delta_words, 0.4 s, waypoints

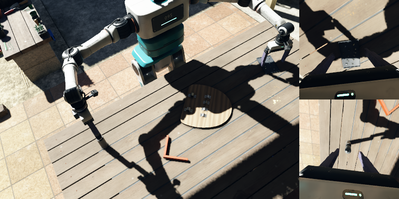R -410 1037 597, 0 100 0, 51 0 -86, 80. L 639 1230 1093, 0 100 0, -99 0 -17, 124. Base. Camera 1287, -10 81 57, 99 12 0

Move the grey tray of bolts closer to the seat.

R tipaway 0 L left 6 down 36 away 28 tipaway 0 B500500500
